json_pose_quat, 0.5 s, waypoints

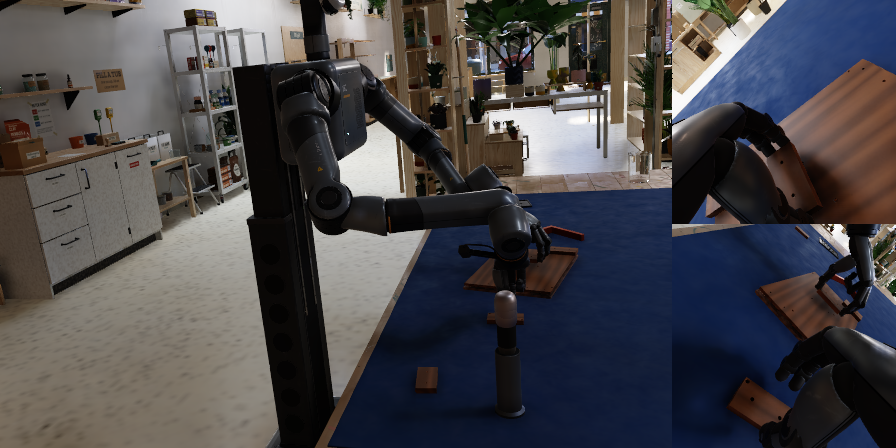R 502 -281 41, 0 0 -100, 1 100 0, 45, tips 17 16 124, 26 78 124, 6 78 125, -13 40 67. L 540 34 45, 1 0 -100, -96 26 -1, 71, tips 17 -3 124, 28 -91 125, 6 -91 125, -14 -43 57. Base. Camera 549 -1536 576, -30 92 -25, 95 28 -11
{"right": {"position": [0.502, -0.281, 0.041], "rotation": [0.001, -0.005, -1.000, -0.002], "gripper": 0.045, "thumb": [0.017, 0.016, 0.124], "index": [0.026, 0.078, 0.124], "middle": [0.006, 0.078, 0.125], "ring": [-0.013, 0.040, 0.067]}, "left": {"position": [0.540, 0.034, 0.045], "rotation": [0.002, -0.607, 0.794, -0.004], "gripper": 0.071, "thumb": [0.017, -0.003, 0.124], "index": [0.028, -0.091, 0.125], "middle": [0.006, -0.091, 0.125], "ring": [-0.014, -0.043, 0.057]}, "base": [0.000, 0.000, 0.000]}

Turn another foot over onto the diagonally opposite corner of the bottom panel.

{"right": {"index": [0.026, 0.077, 0.125], "middle": [0.006, 0.079, 0.124], "ring": [-0.013, 0.040, 0.066]}, "left": {"position": [0.538, 0.025, 0.038], "rotation": [0.005, -0.604, 0.797, -0.007], "gripper": 0.057, "thumb": [0.018, -0.015, 0.124], "index": [0.028, -0.086, 0.125], "middle": [0.006, -0.086, 0.125]}}
